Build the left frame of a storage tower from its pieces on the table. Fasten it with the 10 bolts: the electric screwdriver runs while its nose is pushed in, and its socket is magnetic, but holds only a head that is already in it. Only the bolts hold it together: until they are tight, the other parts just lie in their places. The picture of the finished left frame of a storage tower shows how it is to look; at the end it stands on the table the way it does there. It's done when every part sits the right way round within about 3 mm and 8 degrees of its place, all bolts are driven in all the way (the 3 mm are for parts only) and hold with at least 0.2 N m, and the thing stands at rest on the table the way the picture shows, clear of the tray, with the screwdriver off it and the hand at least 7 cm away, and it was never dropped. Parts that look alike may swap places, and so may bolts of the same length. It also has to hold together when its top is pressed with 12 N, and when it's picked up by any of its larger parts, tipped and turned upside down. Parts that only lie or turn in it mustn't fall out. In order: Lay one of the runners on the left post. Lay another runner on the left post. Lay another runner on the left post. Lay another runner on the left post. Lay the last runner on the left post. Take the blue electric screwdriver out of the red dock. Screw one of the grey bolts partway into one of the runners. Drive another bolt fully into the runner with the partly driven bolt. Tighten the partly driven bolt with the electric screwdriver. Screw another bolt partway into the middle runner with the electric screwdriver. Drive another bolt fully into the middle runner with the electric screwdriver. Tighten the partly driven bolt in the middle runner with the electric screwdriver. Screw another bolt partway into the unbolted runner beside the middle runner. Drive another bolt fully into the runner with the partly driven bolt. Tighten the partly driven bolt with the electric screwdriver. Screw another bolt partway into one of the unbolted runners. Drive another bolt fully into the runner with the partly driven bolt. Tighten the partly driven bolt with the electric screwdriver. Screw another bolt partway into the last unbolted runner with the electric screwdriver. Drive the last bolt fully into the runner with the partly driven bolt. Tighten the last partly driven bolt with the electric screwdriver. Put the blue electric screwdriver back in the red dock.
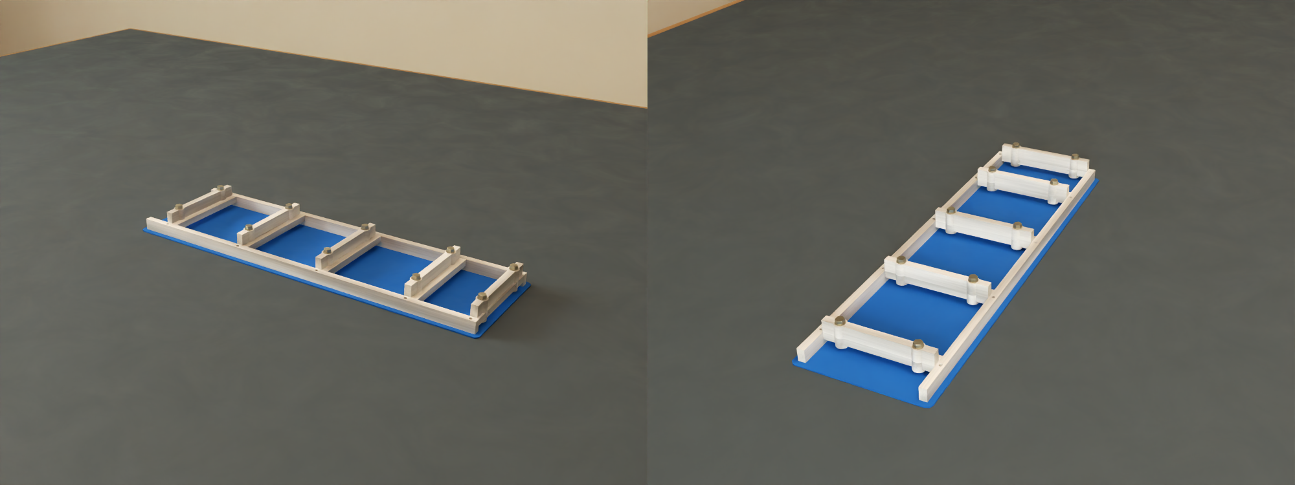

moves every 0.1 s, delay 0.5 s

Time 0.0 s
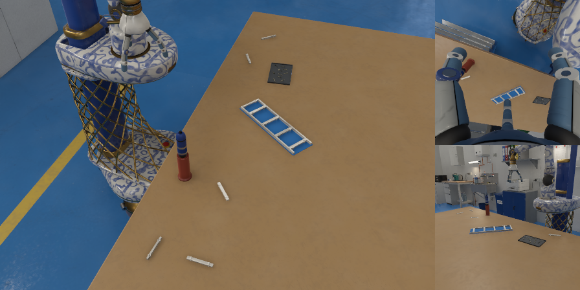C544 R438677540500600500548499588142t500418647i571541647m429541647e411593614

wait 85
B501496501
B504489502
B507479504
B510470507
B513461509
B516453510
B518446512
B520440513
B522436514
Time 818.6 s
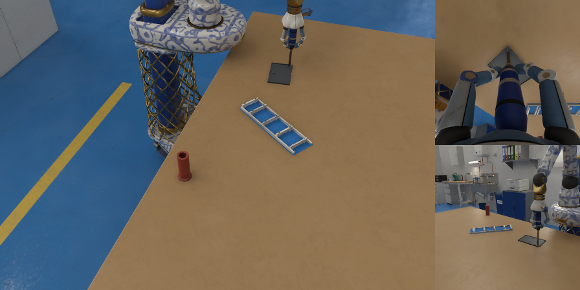C544 R580729638503600502507502400020t500482646i521510646m490509645e534603662

R476515484516501477500t501529482
R478517485516501476500t501529482
R480519485516501476500t501529482
R481521485515501477500t501529482
R484521489514500480500t501529482
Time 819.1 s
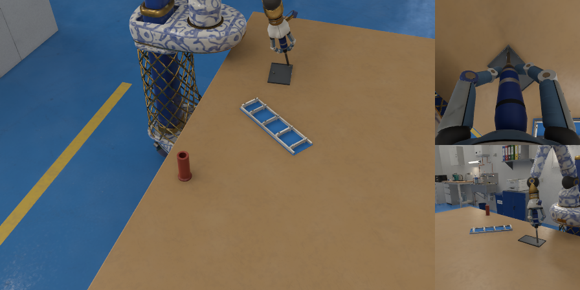C544 R570731632533592521509519402020t500482646i521510646m490509645e519602640

R488520493512500483500t501529482
R492516496509500487500t501529482
R495512498505501492500t501529482
R497508499502501497500t501529482
R499504500t501529482
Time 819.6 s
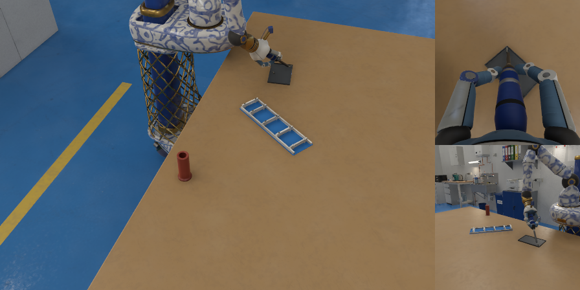C544 R560740624567562541520538410020t500483646i521510646m490509645e503621606

R500501500500500500500t501529482i464479472
R500500500t501529482m530479472
Rt501529482
Rt501529482
Rt501529482
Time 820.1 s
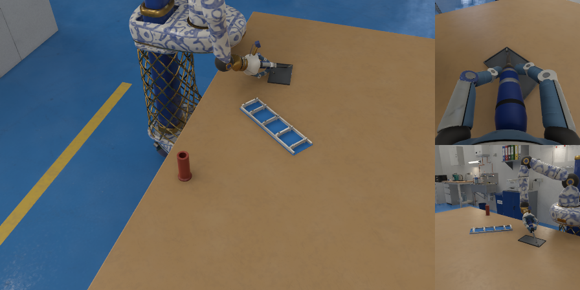C544 R556747622578542548528545415020t500483646i521510646m490509645e495641593

Rt501529482
Rt501529482
Rt501529482
Rt501529482
Rt501529482
Rt501529482
Rt501529482
R500500500t501529482
R500501500t501529482
R500502500t501529482
Rt501529482
Rt501529482
Rt501529482
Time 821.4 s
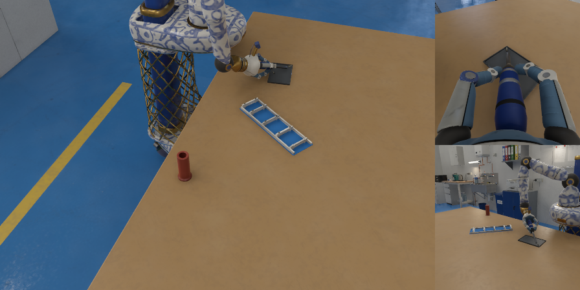C544 R556747622578541548528545415020t500483646i521510646m490509645e495641593

Rt501529482
Rt501529482
Rt501529482
Rt501529482
Rt501529482
Rt501529482
Rt501529482
Rt501529482
Rt501529482
Rt501529482
Rt501529482
Rt501529482
Rt501529482
Rt501529482
Rt501529482
Rt501529482 B501502500
Rt501529482 B502506500
Rt501529482 B502508500
Rt501529482 B502507500
Rt501529482
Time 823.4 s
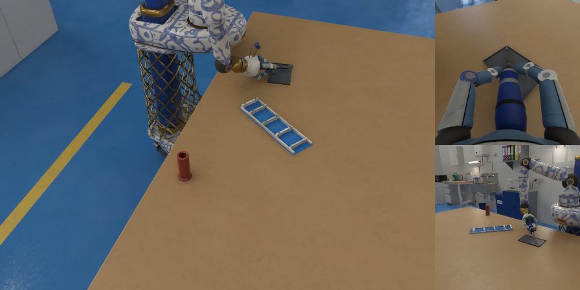C544 R556748622578541548528545415020t500482646i521510646m490509645e495642592

Rt501529482 B501502500
Rt501529482 B501502500
Rt501529482 B502503500
Rt501529482
Rt501529482
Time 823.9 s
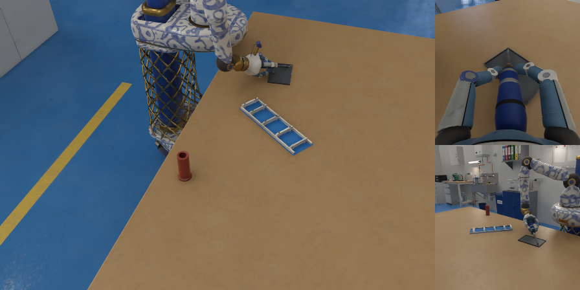C544 R558748624578541548528545415020t500482646i521510646m490509645e496642594

Rt501529482
Rt501529482
Rt501529482
Rt501529482
Rt501529482
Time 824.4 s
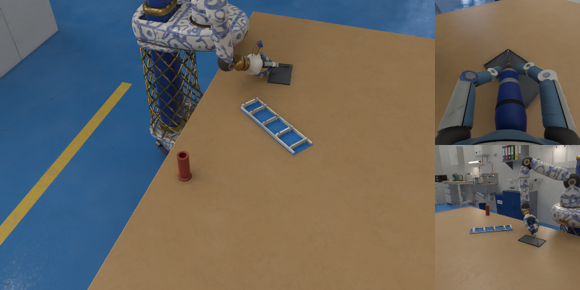C544 R559748625578541548528545415020t500482646i521510646m490509645e497642595

Rt501529482
Rt501529482
Rt501529482
Rt501529482
R500499500500500500500t501529482
Rt501529482
R500500501t501529482
Rt501529482
R501500501501501501500t501529482
R501499502506504504500t501529482
R501499502511507508500t501529482
R500499502514508510500t501529482
R500499501514508510500t501529482
R501499501514508509500t501529482
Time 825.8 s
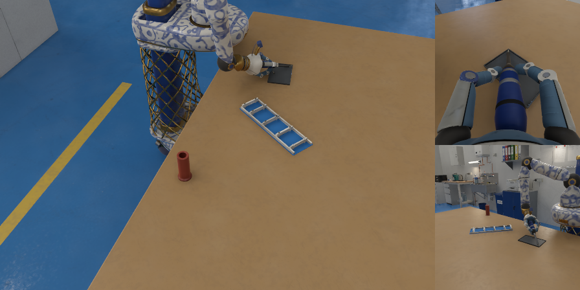C544 R559748625578541548528545415020t500482646i521510646m490509645e497642595

R501500501515508510500t501529482
R501500502515508510500t501529482
R501499502514508510500t501529482
R500499502514508510500t501529482
R500499501515508510500t501529482
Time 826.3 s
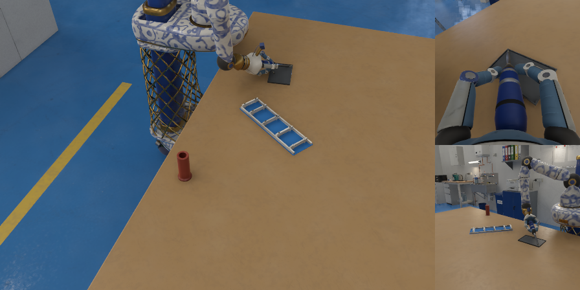C544 R559748626578541547513563423020t500482646i521510646m490509645e499642596

R501499501515508510500t501529482
R501499501514508510500t501529482
R501499502514508510500t501529482
R501499501514508510500t501529482
R501499501514508510500t501529482
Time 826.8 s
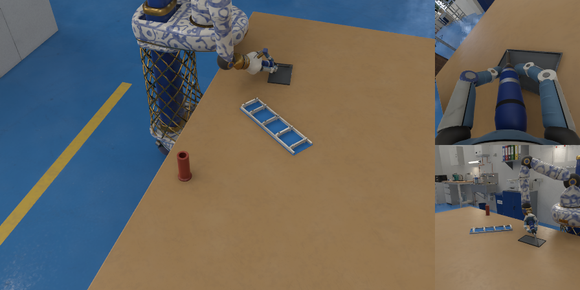C544 R559747626578541547491582443020t500482646i521510646m490509645e502641596

R500499501515508510500t501529482
R500499501515508510500t501529482
R501499500514508509500t501529482
R501498500514508509500t501529482
R501498501514508510500t501529482
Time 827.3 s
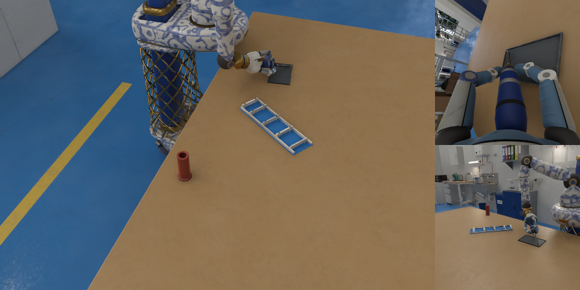C544 R559747626578542547470590470020t500482646i521510646m490509645e504640597

R501498501514508510500t501529482
R501499501514508510500t501529482
R501499500515508510500t501529482
R501498500515508510500t501529482
R501498500514508509500t501529482
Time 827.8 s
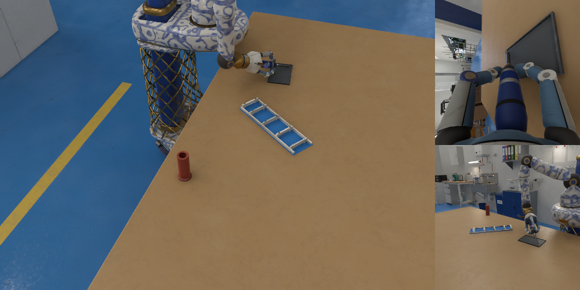C544 R559746626578541547453589500020t500483646i521510646m490509645e507640597

R501498500514508509500t501529482
R501499500514508509500t501529482
R501499500514507509500t501529482
R501498500509504506500t501529482
R501498501t501529482
